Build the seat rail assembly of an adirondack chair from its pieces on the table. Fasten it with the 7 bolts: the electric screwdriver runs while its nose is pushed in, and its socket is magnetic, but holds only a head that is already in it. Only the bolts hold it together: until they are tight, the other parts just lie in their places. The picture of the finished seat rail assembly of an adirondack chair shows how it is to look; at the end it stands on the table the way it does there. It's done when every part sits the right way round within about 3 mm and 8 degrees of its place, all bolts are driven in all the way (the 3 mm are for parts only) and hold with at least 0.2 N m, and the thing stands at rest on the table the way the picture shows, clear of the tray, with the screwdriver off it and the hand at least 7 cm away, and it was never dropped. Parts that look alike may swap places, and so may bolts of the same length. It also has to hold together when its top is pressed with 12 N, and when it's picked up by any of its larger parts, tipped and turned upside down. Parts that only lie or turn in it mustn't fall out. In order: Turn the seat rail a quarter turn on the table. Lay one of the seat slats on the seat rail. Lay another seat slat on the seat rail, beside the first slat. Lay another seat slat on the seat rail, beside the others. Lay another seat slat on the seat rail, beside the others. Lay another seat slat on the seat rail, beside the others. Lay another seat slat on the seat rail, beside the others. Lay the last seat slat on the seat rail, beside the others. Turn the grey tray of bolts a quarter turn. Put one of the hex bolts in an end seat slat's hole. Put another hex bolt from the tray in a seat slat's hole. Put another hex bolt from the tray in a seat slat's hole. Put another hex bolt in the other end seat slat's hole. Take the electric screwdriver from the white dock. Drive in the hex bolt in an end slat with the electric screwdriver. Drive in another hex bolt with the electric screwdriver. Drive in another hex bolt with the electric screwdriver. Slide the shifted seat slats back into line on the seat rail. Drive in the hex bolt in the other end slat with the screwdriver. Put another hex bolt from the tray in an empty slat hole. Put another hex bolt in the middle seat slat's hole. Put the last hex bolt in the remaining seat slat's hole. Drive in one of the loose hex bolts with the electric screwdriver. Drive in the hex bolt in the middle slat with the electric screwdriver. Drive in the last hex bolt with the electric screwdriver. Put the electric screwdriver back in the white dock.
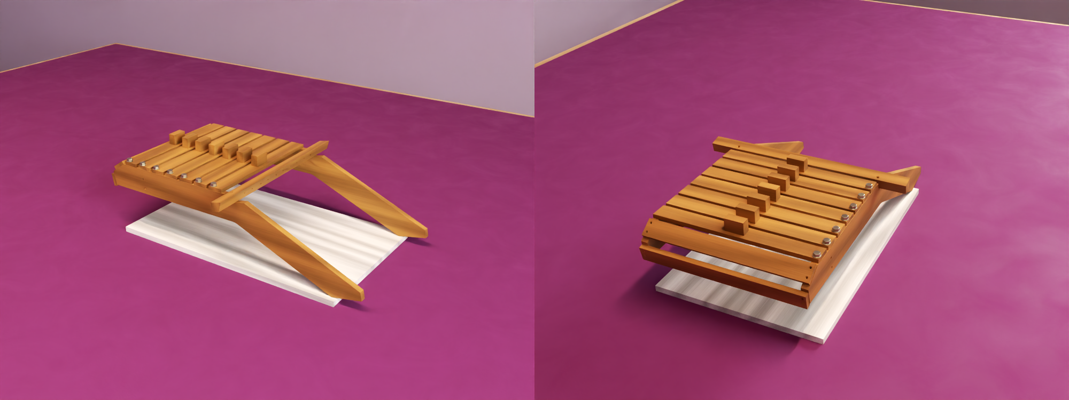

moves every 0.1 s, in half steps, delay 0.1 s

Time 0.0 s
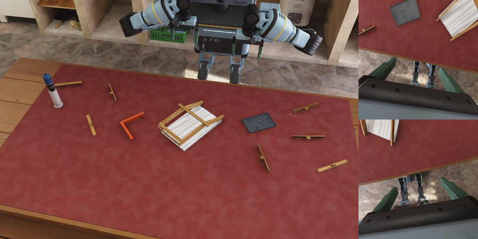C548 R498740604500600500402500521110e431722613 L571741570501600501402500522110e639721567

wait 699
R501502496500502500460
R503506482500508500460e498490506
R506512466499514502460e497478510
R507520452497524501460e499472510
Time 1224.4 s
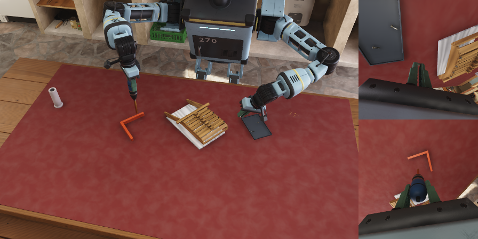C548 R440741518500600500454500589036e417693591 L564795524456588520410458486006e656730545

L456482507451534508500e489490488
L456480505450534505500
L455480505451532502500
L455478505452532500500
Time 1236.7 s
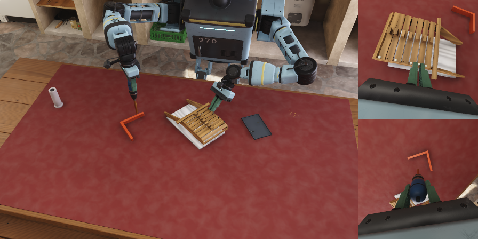C548 R440740518500600500454500589036e417693591 L530790529450578461439501580006e630733531

L497502497
L499502496
L503502497
L503502499
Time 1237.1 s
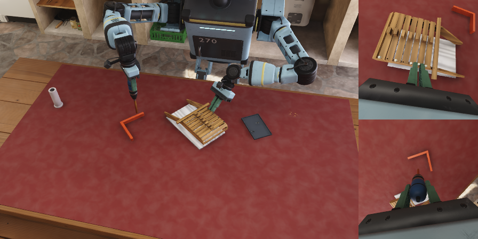C548 R440740518500600500454500589036e417693591 L530790529450578462440501580006e630733531

L499502502
hold
hold
hold
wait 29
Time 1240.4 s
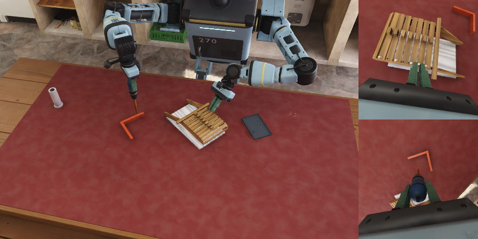C548 R440740518500600500454500589036e417693591 L530790529451578461439501579006e630733531

hold
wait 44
L500500500500500500515
L500498500500500500504
hold
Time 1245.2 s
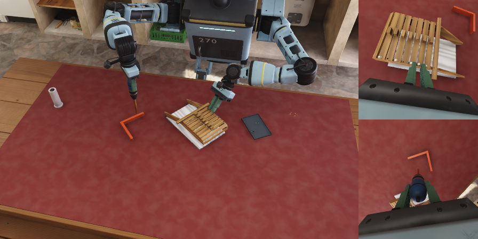C548 R440740518500600500454500589036e417693591 L530790529450578461439501579015e630733531

hold
L499496502
L506486506
L520478508503498503500
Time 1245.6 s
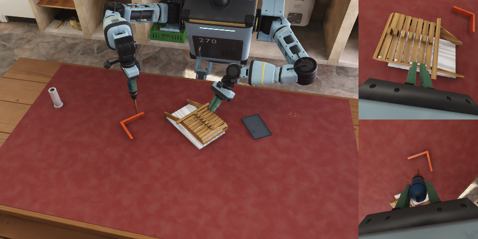C548 R440741518500600500454500589036e417693591 L530789529451578461439501579010e630733531

L539478504513490506500
L552484495522480511500
L554494487531472516500
L551502482538466520504
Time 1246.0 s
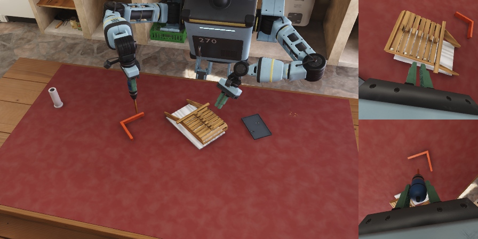C548 R440740518500600500454500589036e417693591 L538785529450579465432488572010e639731534

L548504479540462519500e562496536
L546506481540462519500
L543508482543462517500
L543512484543460516500
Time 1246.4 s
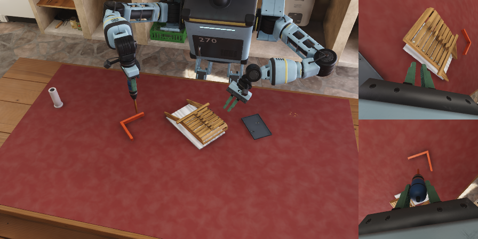C548 R440740518500600500454500589036e417692591 L548786525447581475419460542014e652730542

L541508483543460516500
L541510483544460514500
L539508483545458512500
L538506487545458510500
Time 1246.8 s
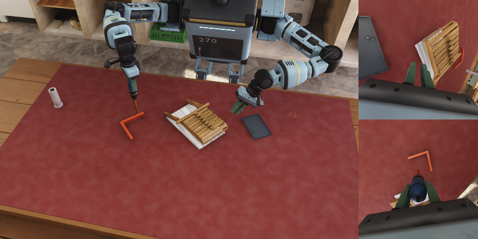C548 R440740518500600500454500589036e417693591 L557788521444582485417444500014e661731548

L538508487545460510500
L538508485546460508500
L540508485544460505500e515492513
L540508485544460505500
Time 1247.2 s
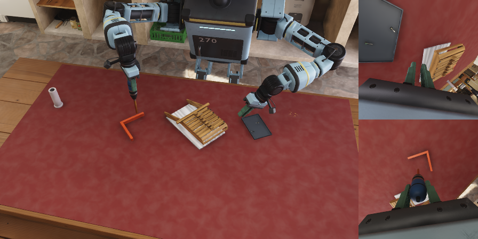C548 R440740518500600500454500589036e417693591 L565789518442582496428447456014e665731553

L541508483545460503500
L541510481546460502500
L541512481546460502500
L544512480544462501500
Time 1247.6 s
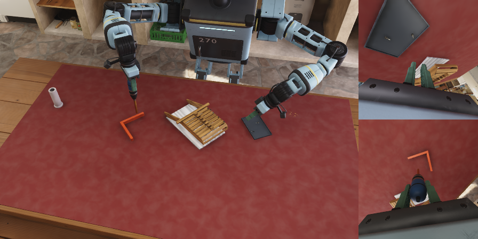C548 R440740518500600500454500589036e417693591 L574791514441580506448467422014e667730555

L546516479542464498500
L544522480539468497500
L541526483532474497500
L535528488521482498500
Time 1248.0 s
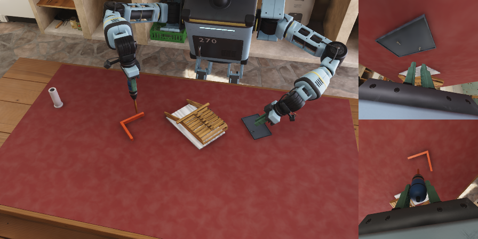C548 R440740518500600500454500589036e417693591 L583795510439578514470494405014e668731556

L520532496511492499500
L506528500503498499500
L500516500
L500504500
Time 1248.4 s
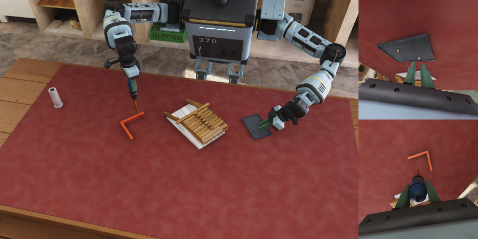C548 R440740518500600500454500589036e417693591 L587801509438577517476502403014e668733556

hold
hold
hold
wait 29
L496506501
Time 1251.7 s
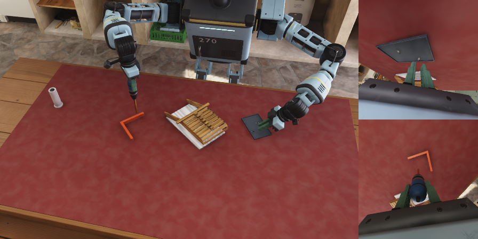C548 R440740518500600500454500589036e417693591 L587801509439577516476501403014e668734556

L489516503
L480524504500502500500e487504488
L475524505
L478520504498502499500
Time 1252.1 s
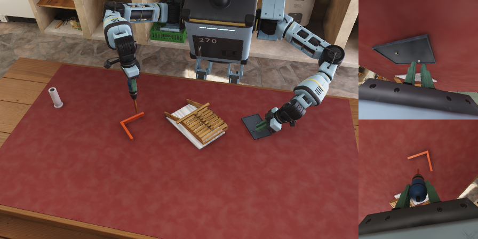C548 R440740518500600500454500589036e417693591 L584805509439577517475501403014e666735555

L486518504
L493512502
L495510503
L495508503
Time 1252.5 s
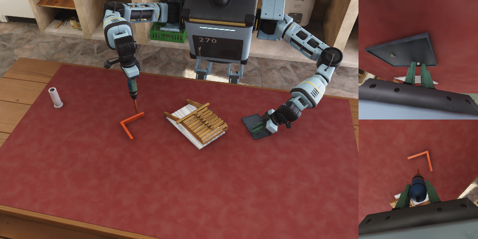C548 R440741518500600500454500589036e417693591 L581808510439577517474501403014e664736553

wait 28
L499500502
L497500501
hold
L498502499
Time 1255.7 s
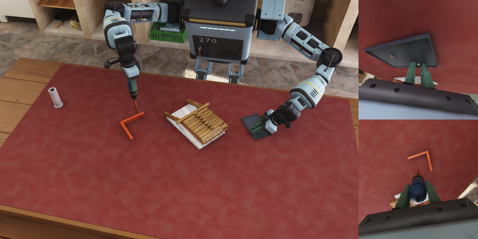C548 R440740518500600500454500589036e417693591 L580809510439577517474501403014e664737553

hold
hold
hold
L500502500500500500486
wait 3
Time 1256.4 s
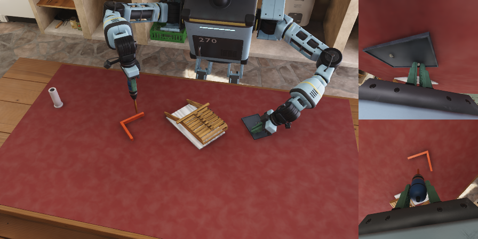C548 R440740518500600500454500589036e417693591 L580809510439577517474501403006e663737553

hold
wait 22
L499496502
L499482502
L498466499496504501500
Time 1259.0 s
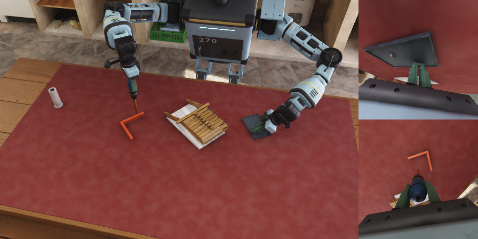C548 R440741518500600500454500589036e417693591 L580808510439577517474501403006e663737553

L494452500485514502500
L487444500474522502500
L485442502465530504500
L485442502460534502500
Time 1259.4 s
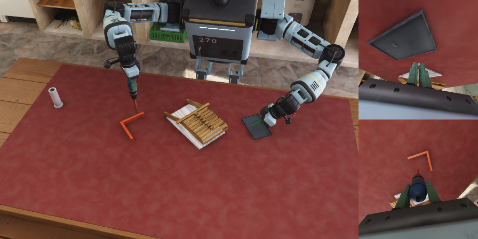C548 R440740518500600500454500589036e417693591 L578798510440579513463487408006e665733554

L485442502458536502500
L484446503458538502500
L482450505456538499500e506478502
L479454506455538497500
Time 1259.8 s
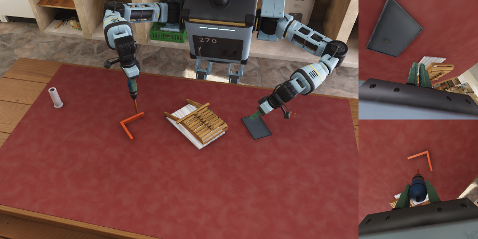C548 R440740518500600500454500589036e417693591 L575786511441581504441460430006e668729555

L477456507455540497500
L472460508456540495500
L468468509456540495500
L464472510456540493500
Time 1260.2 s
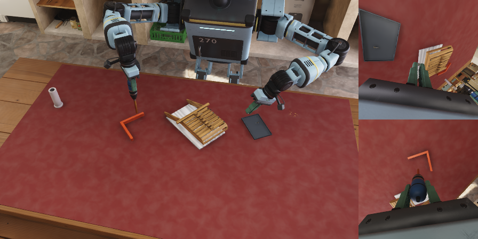C548 R440740518500600500454500589036e417693591 L569777513443582493424444468006e668726555

L461478511457540491500
L456482514457540489500
L454490513455538488500
L452498512456538486500e470494470
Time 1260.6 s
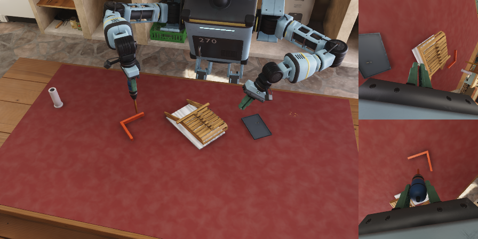C548 R440740518500600500454500589036e417693591 L561772515445582483416446511006e664725551

L452502514459538485500
L451502516459538485500
L450508520459538483500
L447512521461536484500
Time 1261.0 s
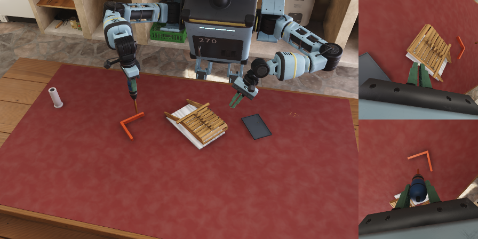C548 R440741518500600500454500589036e417693591 L550773518448581473420465549006e657724544

L447520521464534482500
L450528518465532483500
L457534510471526485500
L468536501478518489500
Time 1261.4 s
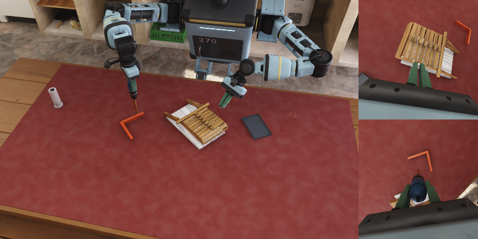C548 R440741518500600500454500589036e417693591 L539778522450579464434491574006e645727537

L480534496489510495500
L490530493e487510496
hold
L500504500
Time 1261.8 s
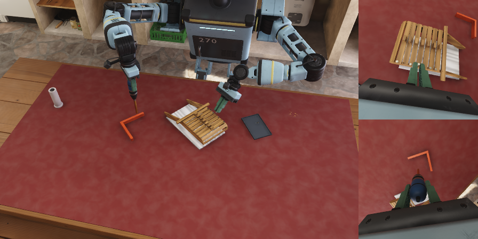C548 R440740518500600500454500589036e417693591 L535785521450578462438499579006e638730534

hold
hold
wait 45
L500504500500498500500
L501510498501496503500
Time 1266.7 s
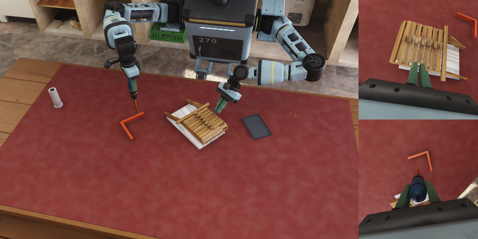C548 R440740518500600500454500589036e417693591 L535785521450578462438499579006e638730534

L501512498503496503500
L501506498
hold
hold
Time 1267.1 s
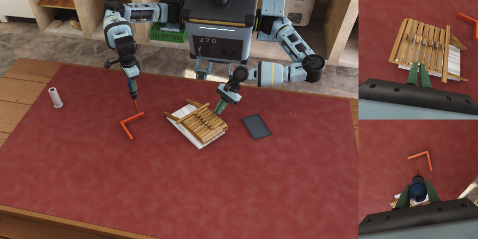C548 R440740518500600500454500589036e417693591 L535787521450578462437497577006e639732534

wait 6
L500502500
L500504500
L500506500
L502504501
L502504501
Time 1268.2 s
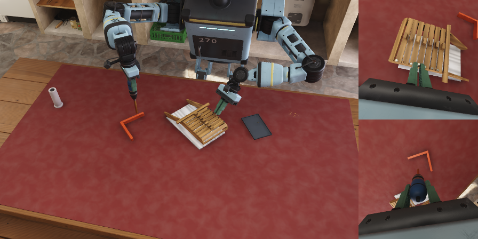C548 R440740518500600500454500589036e417693591 L535788521450578462437497577006e638733534

L500504500
L500502500
hold
L499500502
hold
L500500500
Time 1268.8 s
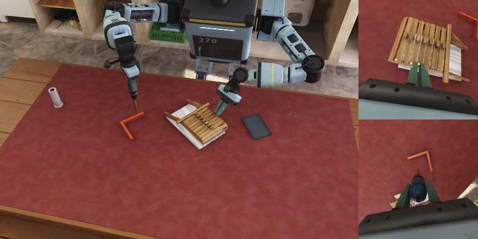C548 R440740518500600500454500589036e417693591 L535788521450578462437497577006e639733534

L501500498
L503500499
hold
L501500503
hold
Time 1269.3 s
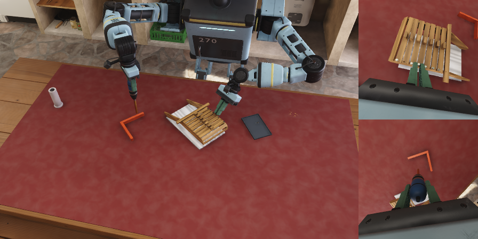C548 R440740518500600500454500589036e417693591 L536788521450578462437497577006e639733535

hold
L500500500
L501500498
L501500496
L503500499
